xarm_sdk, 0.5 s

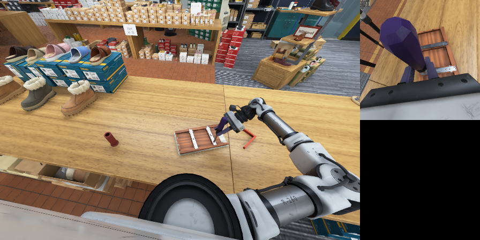R 651 -136 150, -29 68 -67, 92 39 1, 27. Base. Head 9 50. Camera 246 12 694, 64 10 -77, 16 -99 0
arm.set_servo_cartesian([651.3, -135.8, 149.8, 179.5, -47.7, 113.6])
arm.set_gripper_position(211)
base.move(0.0, 0.0, 0.0)
head.move(9.0, 49.9)

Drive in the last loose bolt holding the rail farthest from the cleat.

arm.set_servo_cartesian([652.2, -136.4, 144.8, 179.4, -47.3, 113.6])
arm.set_gripper_position(0)
base.move(0.0, -0.1, 0.0)
